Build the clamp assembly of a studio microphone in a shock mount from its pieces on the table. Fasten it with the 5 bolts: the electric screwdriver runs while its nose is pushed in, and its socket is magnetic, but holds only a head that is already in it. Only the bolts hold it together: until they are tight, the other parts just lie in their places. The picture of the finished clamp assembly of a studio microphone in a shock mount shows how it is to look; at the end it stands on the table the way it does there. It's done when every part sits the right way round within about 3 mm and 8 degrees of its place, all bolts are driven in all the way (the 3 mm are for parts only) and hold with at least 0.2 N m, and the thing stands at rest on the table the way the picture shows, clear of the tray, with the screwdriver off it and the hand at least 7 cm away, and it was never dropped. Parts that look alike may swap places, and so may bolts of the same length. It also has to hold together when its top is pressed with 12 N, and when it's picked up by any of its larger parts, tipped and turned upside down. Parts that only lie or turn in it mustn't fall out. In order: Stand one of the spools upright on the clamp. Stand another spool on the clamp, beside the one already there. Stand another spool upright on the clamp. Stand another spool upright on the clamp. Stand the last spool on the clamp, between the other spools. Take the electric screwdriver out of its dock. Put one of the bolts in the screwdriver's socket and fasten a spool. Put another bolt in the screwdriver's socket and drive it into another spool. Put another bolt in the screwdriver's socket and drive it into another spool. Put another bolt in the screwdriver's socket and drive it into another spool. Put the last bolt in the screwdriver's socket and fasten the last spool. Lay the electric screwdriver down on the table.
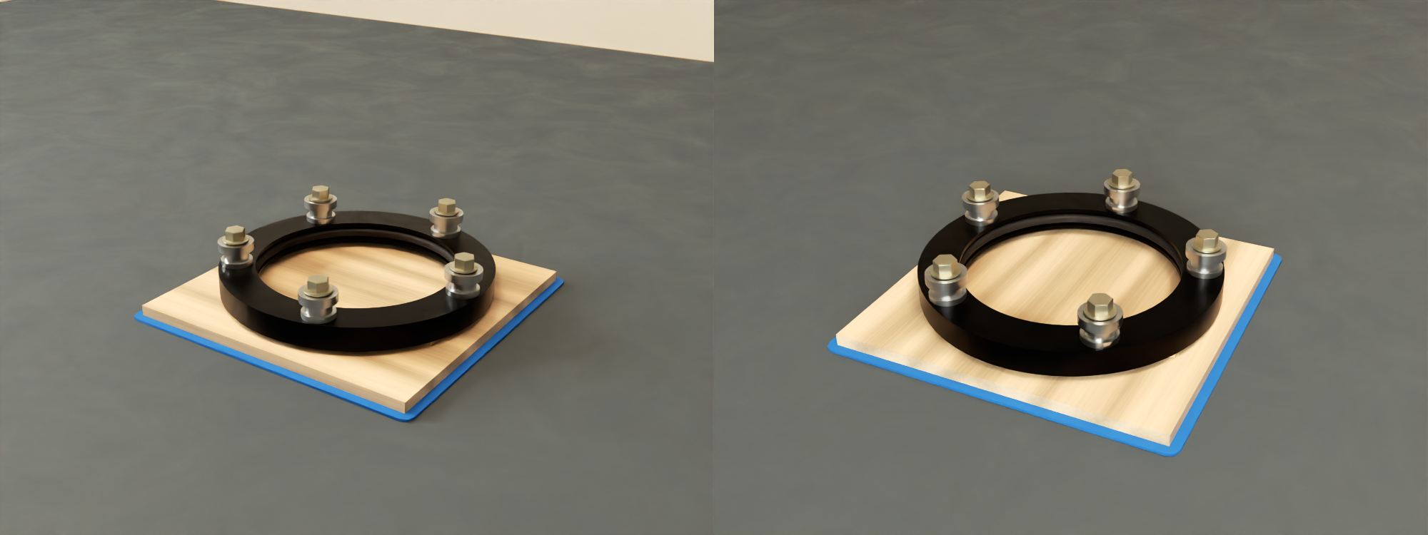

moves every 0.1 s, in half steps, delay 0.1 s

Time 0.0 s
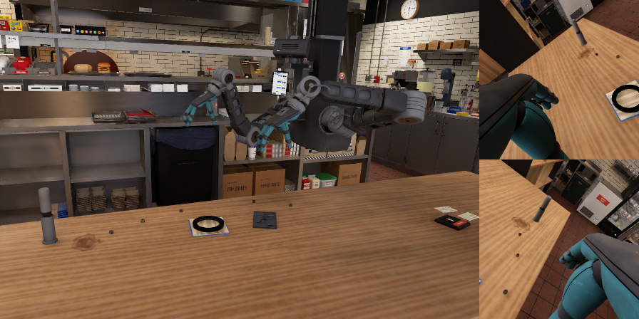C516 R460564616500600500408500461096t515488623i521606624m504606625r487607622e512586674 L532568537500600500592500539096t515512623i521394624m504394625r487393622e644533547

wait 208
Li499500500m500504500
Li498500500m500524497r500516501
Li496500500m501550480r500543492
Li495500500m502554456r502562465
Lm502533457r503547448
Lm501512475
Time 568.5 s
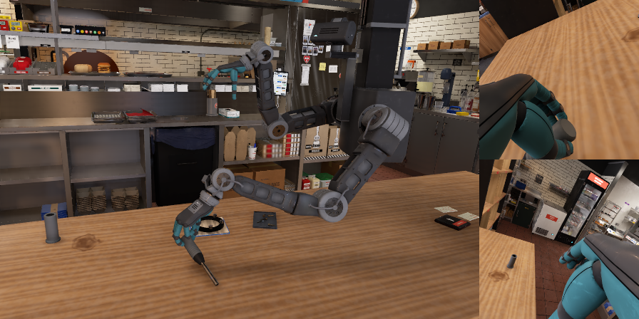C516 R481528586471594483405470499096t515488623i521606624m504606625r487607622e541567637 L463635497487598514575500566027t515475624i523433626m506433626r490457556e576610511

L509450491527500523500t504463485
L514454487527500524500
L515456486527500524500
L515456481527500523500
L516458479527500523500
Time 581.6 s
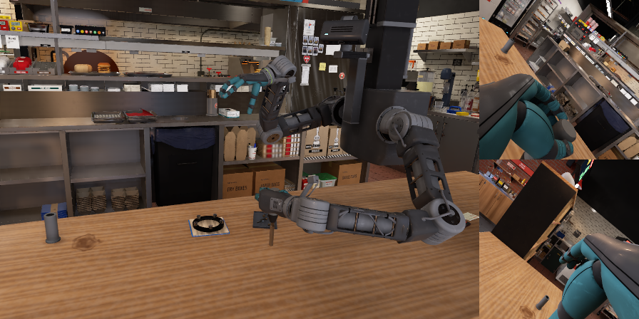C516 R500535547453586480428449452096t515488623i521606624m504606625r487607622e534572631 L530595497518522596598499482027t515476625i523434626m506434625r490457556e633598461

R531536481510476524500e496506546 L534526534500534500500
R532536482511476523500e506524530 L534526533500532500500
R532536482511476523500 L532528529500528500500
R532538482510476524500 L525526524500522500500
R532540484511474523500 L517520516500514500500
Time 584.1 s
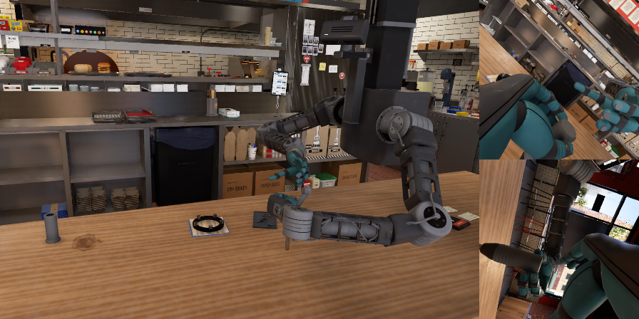C516 R542595522433528431569491428096t515488623i521606624m504606625r487607622e538581661 L543605508551522583585500448027t515475625i523434626m506434625r490457556e628601464

R527564482510476526500
R526568481511476523500
R526568481510476522500 Lm499518493
R523564482510478520500
R516552488508484516500
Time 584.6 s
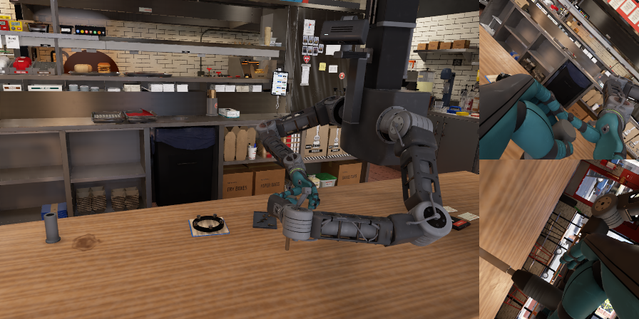C516 R550613517444521420583516446096t515488623i521606624m504606625r487607622e535579654 L544605508551522583585500448027t515475625i523434626m506434625r490457556e628601464

R511534495505490511500
R506520499504494505500
hold
Lm499518492
R499498498500500500500
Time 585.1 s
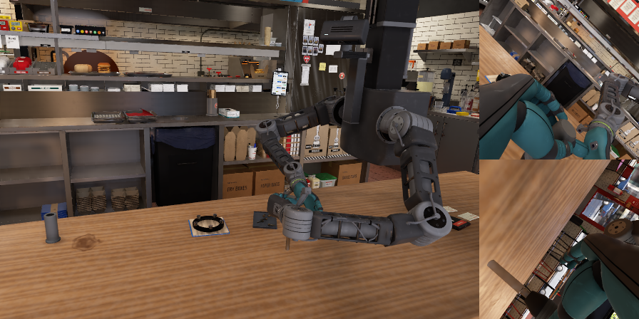C516 R553622515450520416586525455096t515488623i521606624m504606625r487607622e535578649 L544605508551522583585500448027t515475625i523434626m506434626r490457556e628601464

hold
R500500500 Li498520492
hold
hold
hold
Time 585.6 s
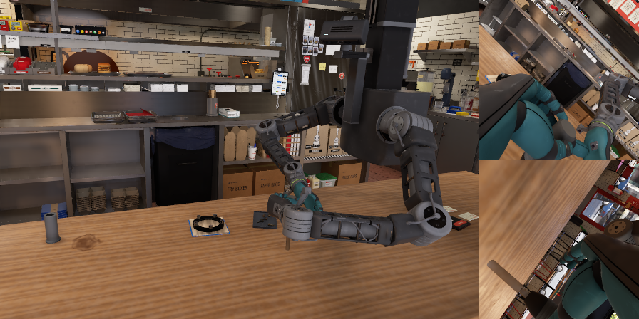C516 R553622515450520416586525455096t515488623i521606624m504606625r487607622e535578649 L544605508551522583585500448027t515476625i524434625m505434625r490457556e628601464

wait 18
R499500498 Lt505469489i498517494m500515494
R497500495 Lt504474492i498514495m500512495
R492502488502500499500 Lt503478494i499512496m500510496
R487502482 Lt503480495i499511497m499509497
R483502475504500498500 Lt503482496i499510498m499508498
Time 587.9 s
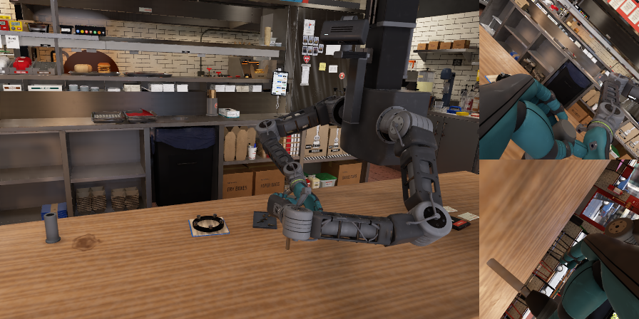C516 R552622514450521416586525455096t515488623i521606624m504606625r487607622e534577648 L544605508551522583585500448027t515476625i524434625m506434625r490457556e628601464

R482502471 Lt503483496i499508498m499507498
R479502470503500501500
R480502472 Lt503484497m500506498
R480498472502500499500 Lt503485497i499507498
R477496471
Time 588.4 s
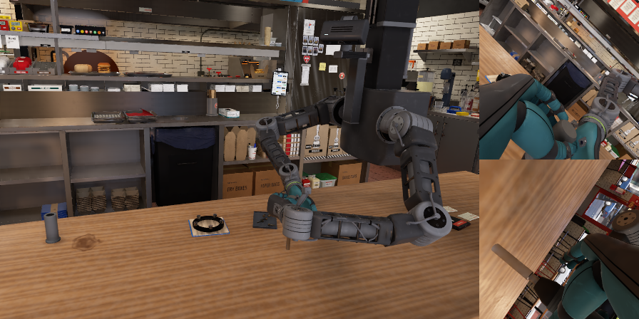C516 R547622507450523417586526456096t515488623i521606624m504606625r487607622e533573640 L544605508551522583585500448028t515477625i525434626m505434626r490457556e628601464

R476496469
R478498473 Lm500505498
R482500477
R487500482 Lt502485497
R487500486
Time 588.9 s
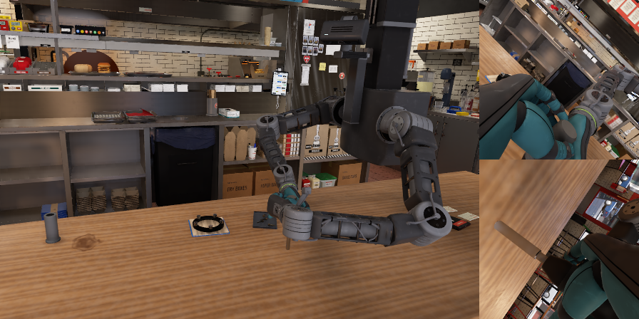C516 R541622499450524417586526456096t515488623i521606624m504606625r487607622e533570633 L544605508551522583585500448028t515477625i525434625m506434626r490457556e628601464

R489502487
R490502489 Lt503486497
R491502491
R494500492
R497500493
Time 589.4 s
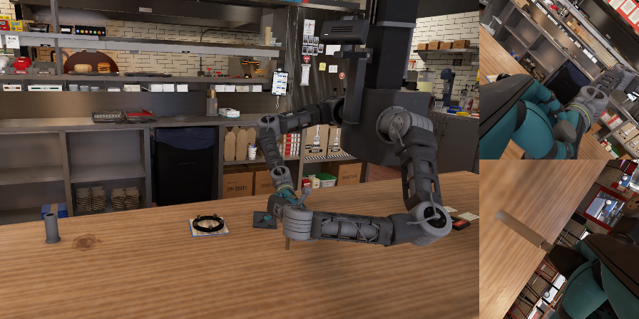C516 R538622496450524417586526456096t515488623i521606624m504606625r487607622e534569629 L544605508551522583585500448028t515477625i525434625m506434626r490457556e628601464

R497498495
hold
hold
R497500499
hold
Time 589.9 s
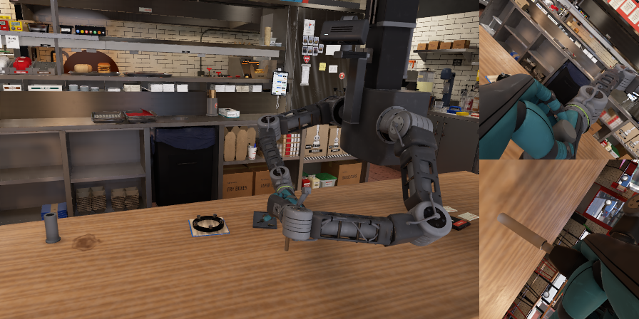C516 R538622495450523417586526456096t515488623i521606624m504606625r487607622e534569629 L543605508551522583585500448028t515477625i525434625m506434625r490457556e628601464

hold
Rt502506502i500486503m500496500 Li498507498
Rt509524504i500453495m500473497r500483502
Rt516557495i499435468m501440472r501449490
Rt515563483i499455443m501442449r502434459
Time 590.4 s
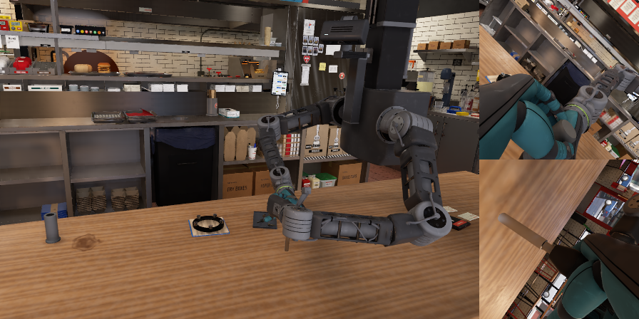C516 R538622495450523417586526456080t518496625i521585627m504597625r487603622e534570629 L543605508551522583585500448028t515477625i524434626m506434625r490457556e628601464

R499500498t509546480i499485447m501468448r502453438
Rt505524482m500492471r502484450
Rt500514487i500503487m500499487r501500477
Rt500510489i501504488m500500490r500502489 Lt501486497
Rt500504495i501505489m500501490r500502489 Li500508498
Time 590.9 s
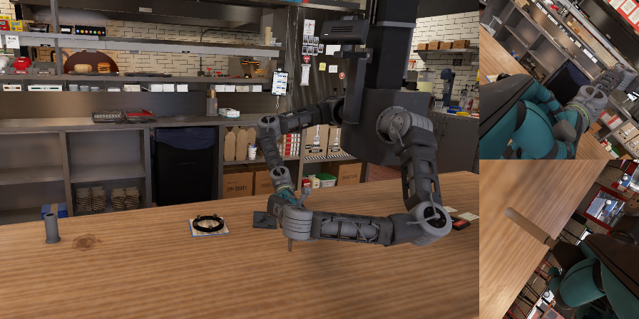C516 R538622495450523417586526456000t534561605i520539574m505539573r490536569e534569628 L543605508551522583585499448028t516477625i523433626m505434625r490457556e628601464

Rt501506495i501505486m500501489r500503488
Rt500506495i501506487m501501488r500503487 Lt500488498
Rt500506496i500506485m501502488r500504486 Lt500494499i499503499m500502499
Rt500506497i500507486m500502487r500505486 Lt500501500i499500500m500499500
Rt500506497i500507484m500503486r500505485 Lt500503500i500497500m500497500
Rt499507497i501508484m500503485r500506484 Lt500505500i500496500m500496500
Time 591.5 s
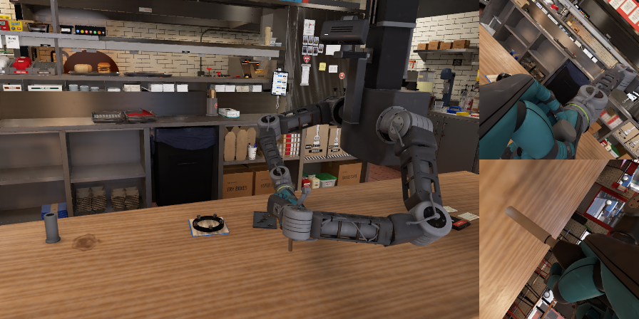C516 R538622495450524417586526456000t535563601i520539573m505539572r490535568e534569628 L543605508551522583585499447031t516478625i523432626m505432626r490457556e628601464

Ri501507483 Lt500512500i500486500m500487500r500501503
Rt499507497i501508484m500504484r500507485 Lt500508500i500489500r500501505
Rt499508496r499508484 Lm501492500r500501506
Ri500508483m500505483 Lt500500499r500501506
Rt499509495i500507483 Lr500501505
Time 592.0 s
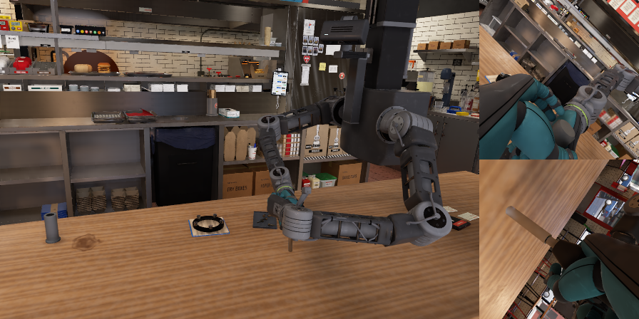C516 R538622495450523417586526456000t535563603i520539573m505539571r490536567e534570628 L544605508551522583585500448053t516488625i524419626m506419626r490459561e628601464

Rm500505482r500507483
Rt499510494i500507482m500505483
Ri500507481 Lr500500501
Rt498510493i500507482r500507482
Rt498511493i500507481m501505482
Rt498511492r500507481 L499500498
Ri501507481 L497500495
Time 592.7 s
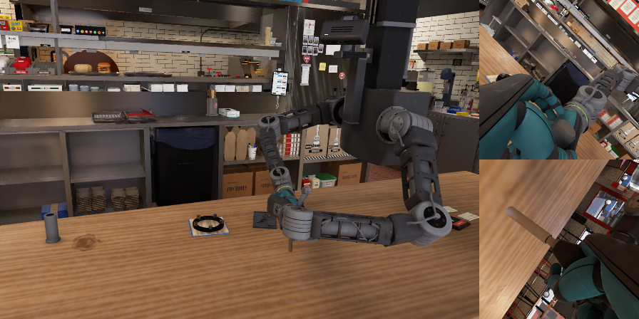C516 R538622495450523417586526456000t534564603i520538572m505539571r490535567e534570628 L544605508551522583585500448053t516487624i524419626m506419626r490459566e628601464

Rm500505481r500507480 L491500486
Rt499511492i501507480 L484500477
Rr500507479 L475496468
Ri500507480m501505481r500507480 L466490463
Rt498511493m501505480 L459478471
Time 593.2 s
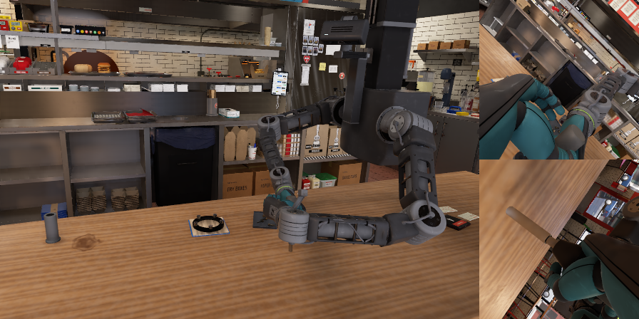C516 R538622495450523417586526456000t535564602i520538572m505539571r490535567e534570628 L538604501551521583585500448053t516487624i524419626m506419626r490459566e621600464

Ri500507479 L455464482
L455456491
L459454498
Rt498511493 L468460502
L479472503
